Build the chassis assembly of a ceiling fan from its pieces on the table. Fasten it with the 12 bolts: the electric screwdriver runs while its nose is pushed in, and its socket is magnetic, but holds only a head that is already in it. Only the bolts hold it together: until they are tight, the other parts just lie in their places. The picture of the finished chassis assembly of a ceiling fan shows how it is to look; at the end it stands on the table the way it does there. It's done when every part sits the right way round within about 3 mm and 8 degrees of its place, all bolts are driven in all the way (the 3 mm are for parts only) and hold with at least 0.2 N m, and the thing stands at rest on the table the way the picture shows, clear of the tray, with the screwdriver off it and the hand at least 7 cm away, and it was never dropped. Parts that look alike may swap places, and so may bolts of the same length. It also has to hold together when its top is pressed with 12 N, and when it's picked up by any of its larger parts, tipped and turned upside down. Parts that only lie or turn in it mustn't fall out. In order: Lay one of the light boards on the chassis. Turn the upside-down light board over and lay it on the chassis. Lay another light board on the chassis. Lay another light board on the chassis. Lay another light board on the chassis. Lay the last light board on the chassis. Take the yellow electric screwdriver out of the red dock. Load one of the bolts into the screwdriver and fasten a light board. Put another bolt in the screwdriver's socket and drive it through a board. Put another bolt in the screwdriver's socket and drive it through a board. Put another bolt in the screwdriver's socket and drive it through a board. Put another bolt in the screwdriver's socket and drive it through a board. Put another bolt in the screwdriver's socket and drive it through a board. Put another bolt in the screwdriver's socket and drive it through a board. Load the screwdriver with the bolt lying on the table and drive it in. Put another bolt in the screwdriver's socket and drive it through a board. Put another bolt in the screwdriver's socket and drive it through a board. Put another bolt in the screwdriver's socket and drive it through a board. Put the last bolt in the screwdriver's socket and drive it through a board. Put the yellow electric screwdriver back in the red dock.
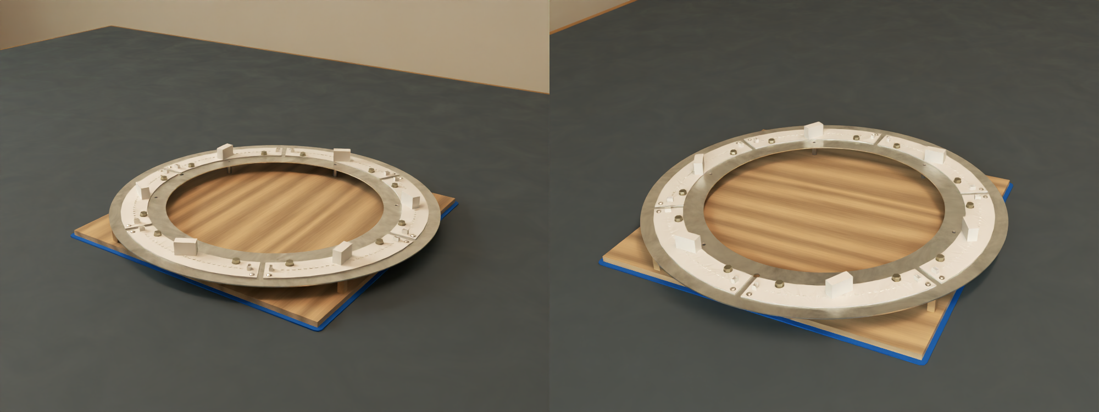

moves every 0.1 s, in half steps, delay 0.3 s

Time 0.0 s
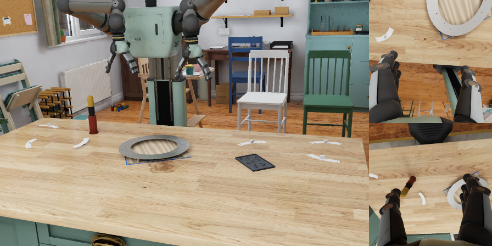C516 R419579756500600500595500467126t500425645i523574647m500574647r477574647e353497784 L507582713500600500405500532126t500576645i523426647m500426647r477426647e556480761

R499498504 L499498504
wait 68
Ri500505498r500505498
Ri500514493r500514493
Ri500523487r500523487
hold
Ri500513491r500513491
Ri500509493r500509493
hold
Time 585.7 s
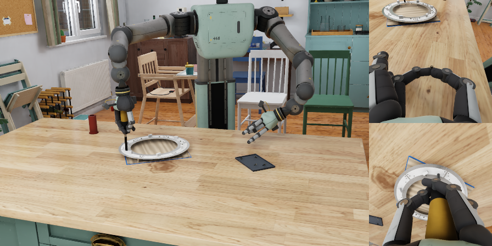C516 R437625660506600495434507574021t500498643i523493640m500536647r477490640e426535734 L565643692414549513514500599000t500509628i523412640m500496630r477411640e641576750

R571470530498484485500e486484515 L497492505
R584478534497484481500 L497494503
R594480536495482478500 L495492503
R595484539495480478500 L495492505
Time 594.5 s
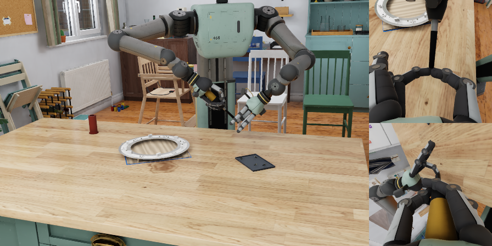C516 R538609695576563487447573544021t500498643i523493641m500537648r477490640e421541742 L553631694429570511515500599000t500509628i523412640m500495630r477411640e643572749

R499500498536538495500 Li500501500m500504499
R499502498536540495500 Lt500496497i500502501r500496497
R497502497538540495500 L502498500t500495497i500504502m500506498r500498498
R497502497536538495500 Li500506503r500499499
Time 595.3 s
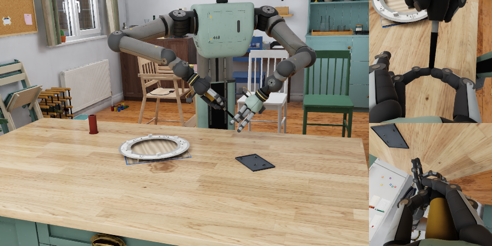C516 R536611692572567480496533594021t500498643i523493641m500537648r477490640e421543743 L554631694432572510515500599000t500509628i523418643m500495631r477414642e643570748

Ri500498499 Li500502501
hold
hold
Ri500499499 L501498504
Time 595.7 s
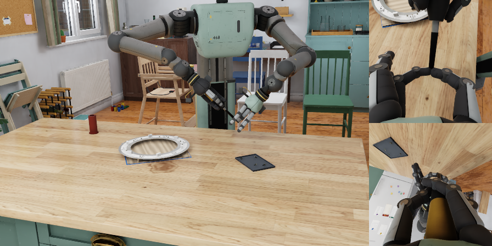C516 R536611692571567479500529596021t500498643i523493641m500537648r477490640e421543743 L554631694432572510515500599000t500509628i523421645m500495631r477411640e643570748

Rm500471492
R501498502500500500500t500517490
hold
hold
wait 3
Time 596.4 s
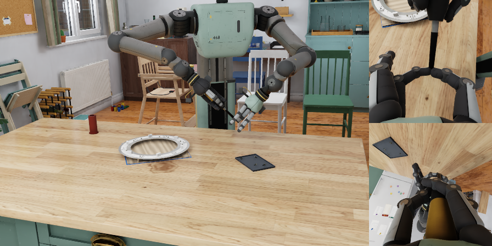C516 R536611692571567479500529596021t500498643i523492640m500537648r477490640e421543743 L554631694432572510515500599000t500509628i523422645m500495631r477411640e643570748

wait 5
Lt500496497
Lt500498499m500503499
Lt500501500m500500501
Lm500499500
Lt500501500
Ri500500501 Lt500502500m500498500
Lt500503500m500497500
Lt500507500i500496498m500492499r500498498
Ri500499499 Lt500508500i500486493m500490499r500494495
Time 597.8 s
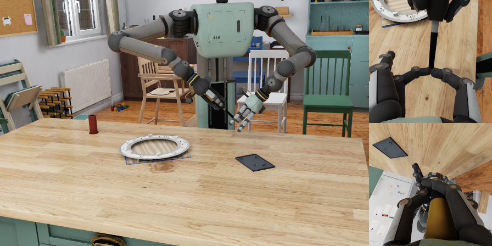C516 R536611692571567479500529596021t500498643i523493641m500537648r477490640e421543743 L554631694432573510515500599000t500510628i523422645m500493631r477411640e643570748

L501500502t500504500i500486492m500493499r500495496
Li500487491m500498500r500487490
R497494503 Li500493495r500488491
R495490503 Li500492494r500491493
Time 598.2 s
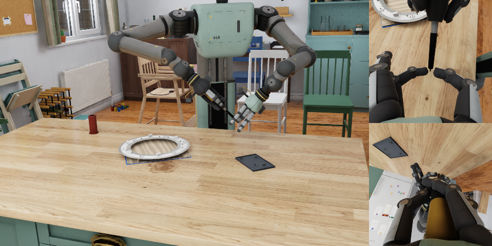C516 R536611692571567479500529596021t500498643i523493641m500537648r477490640e421543743 L554631694432573510515500599014t500517628i523409639m500485630r477411640e643570748

R491486504 Lr500496496
R486482505 Lr500497497
R486482505 Li500496496r500497497
R491486504 Li500496496
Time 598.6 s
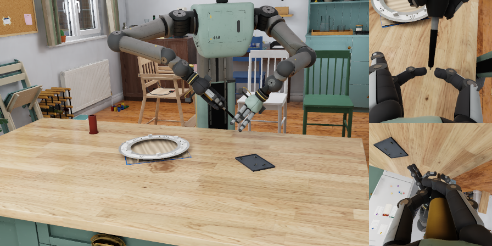C516 R535609693571567479500530596021t500498643i523493641m500537648r477490640e420542744 L554631694432573510515500599013t500516628i523403634m500486630r477401632e643570748

R493490502
hold
Li500494494
hold
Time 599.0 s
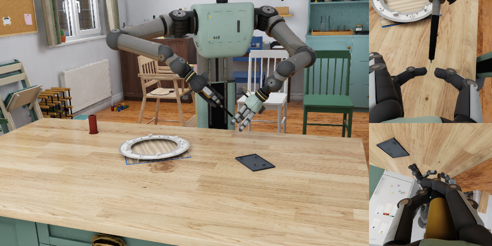C516 R532607693571567479500530596021t500498643i523493641m500537648r477490640e418540746 L554631694432573510515500599013t500516628i523402633m500486630r477398629e643570748

Li500496496
Li500496496
hold
Li500496496
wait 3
Li500496496
hold
hold
Li500494494
hold
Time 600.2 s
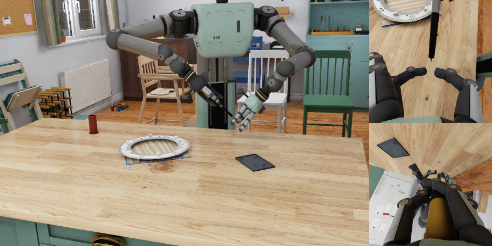C516 R532607693571567479500529596021t500498643i523493641m500537648r477490640e418540746 L554631694432573510515500599013t500516628i523402633m500486630r477398629e643570748

hold
Li500496496
Rt500516490
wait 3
Li500496496
hold
R494496500500498502500
R482492498499498506500
R462492488495496511500i500500501 Li500496496
R442494477492494516500
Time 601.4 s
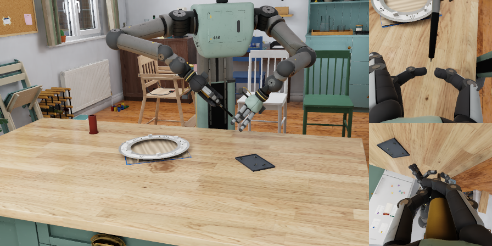C516 R532607693571567479500529596021t500498643i523493641m500537648r477490640e418540746 L554631694432573510515500599013t500516628i523402633m500486630r477398629e643570748

R424500464490492522500
R418506457489490528500i500499499
R413510453488488532500 Li500496496
R413510453488486532500
